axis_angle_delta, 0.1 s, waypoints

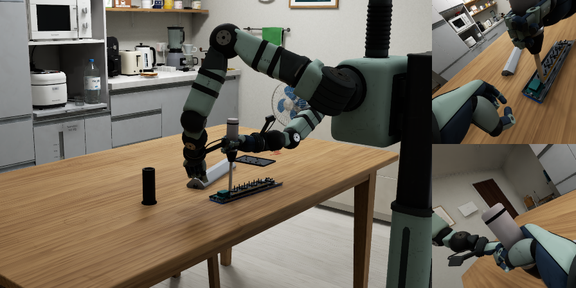R 425 186 948, -31 95 -1, 95 31 4, 0, tips 13 40 100, 18 43 103, 4 30 98, -9 38 99. L 460 256 840, -13 -28 -95, -91 42 0, 2, tips 14 -28 91, 15 -50 92, 6 -37 62, -9 -34 55. Base. Camera -593 1447 1326, 63 -75 -23, -76 -65 1

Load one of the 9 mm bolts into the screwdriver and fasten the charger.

right position: 0.1 0.0 -0.7; rotation: -0.65 -0.08 0.75 0.7; thumb: 0.9 2.4 -1.4; index: -0.2 -2.4 -1.6; middle: 0.0 -0.3 -0.2; ring: 0.0 -0.1 0.0
left position: -0.1 0.0 0.1; rotation: -0.33 0.18 -0.93 0.3; gripper: 0.3; thumb: 0.0 0.0 0.0; index: 0.0 0.0 0.0; middle: 0.0 0.0 0.0; ring: 0.0 0.0 0.0
base: 0.0 0.1 0.0
